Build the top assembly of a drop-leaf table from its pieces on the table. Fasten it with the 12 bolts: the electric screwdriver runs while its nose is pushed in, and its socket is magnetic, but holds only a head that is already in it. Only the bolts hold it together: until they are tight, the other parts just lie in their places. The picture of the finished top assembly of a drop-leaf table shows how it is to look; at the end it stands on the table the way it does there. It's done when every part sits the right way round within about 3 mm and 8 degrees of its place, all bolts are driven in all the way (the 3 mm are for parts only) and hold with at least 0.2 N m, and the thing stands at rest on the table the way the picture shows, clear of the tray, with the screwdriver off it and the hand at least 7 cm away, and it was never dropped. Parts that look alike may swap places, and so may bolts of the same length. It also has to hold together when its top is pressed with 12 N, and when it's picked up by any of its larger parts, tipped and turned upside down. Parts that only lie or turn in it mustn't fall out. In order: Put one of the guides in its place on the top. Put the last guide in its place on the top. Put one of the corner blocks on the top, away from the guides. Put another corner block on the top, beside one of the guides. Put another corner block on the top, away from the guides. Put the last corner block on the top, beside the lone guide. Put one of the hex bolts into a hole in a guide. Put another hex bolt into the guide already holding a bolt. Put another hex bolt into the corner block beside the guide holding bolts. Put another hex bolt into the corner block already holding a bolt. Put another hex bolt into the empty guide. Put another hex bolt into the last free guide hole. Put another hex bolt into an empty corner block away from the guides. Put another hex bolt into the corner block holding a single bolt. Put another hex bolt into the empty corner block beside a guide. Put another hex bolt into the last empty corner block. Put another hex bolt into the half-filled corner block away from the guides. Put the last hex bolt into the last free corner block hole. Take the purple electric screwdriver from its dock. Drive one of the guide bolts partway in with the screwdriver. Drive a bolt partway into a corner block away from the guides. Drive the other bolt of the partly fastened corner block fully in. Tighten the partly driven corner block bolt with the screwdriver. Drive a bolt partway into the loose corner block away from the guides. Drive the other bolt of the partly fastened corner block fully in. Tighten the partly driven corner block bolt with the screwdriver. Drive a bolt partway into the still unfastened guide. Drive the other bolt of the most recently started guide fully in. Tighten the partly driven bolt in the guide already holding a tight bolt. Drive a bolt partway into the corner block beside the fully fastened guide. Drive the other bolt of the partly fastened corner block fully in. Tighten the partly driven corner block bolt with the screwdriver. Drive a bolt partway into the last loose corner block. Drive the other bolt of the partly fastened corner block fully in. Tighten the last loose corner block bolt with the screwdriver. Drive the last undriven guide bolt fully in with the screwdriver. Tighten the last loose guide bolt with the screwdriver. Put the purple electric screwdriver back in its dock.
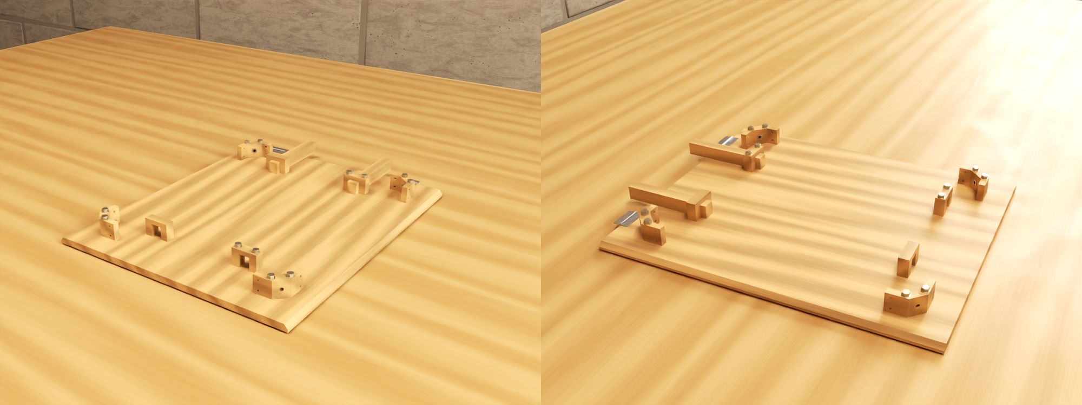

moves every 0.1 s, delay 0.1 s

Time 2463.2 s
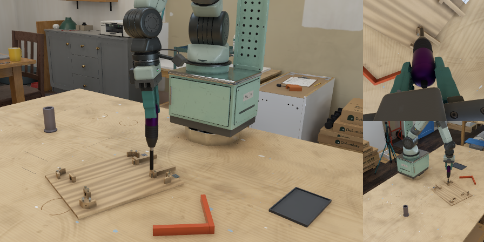C519 R483576479510599499515500599034e506451518

hold
R500503500
hold
hold
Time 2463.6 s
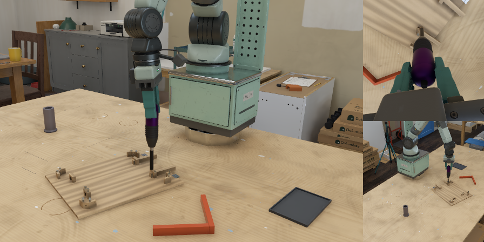C519 R483576479510599498515500599034e506451518

hold
hold
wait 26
R501500498502500500500
R501498495504500500500
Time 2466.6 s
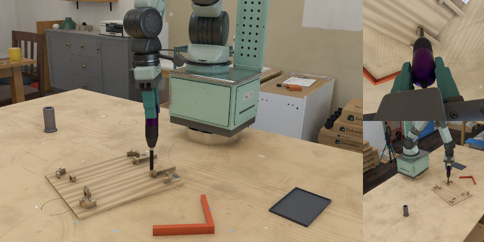C519 R483576479510599499515500599034e506451518

R501500491507500501500
R502502488509500501500
R502503485510500501500
R502503484511500501500
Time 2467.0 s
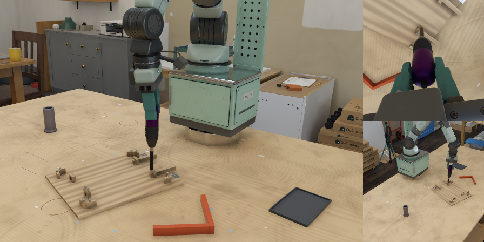C519 R484575475509599510515489598034e509454513

R502504483511500501500
R503504483511500501500
R503505483511501501500
R503505483511500502500
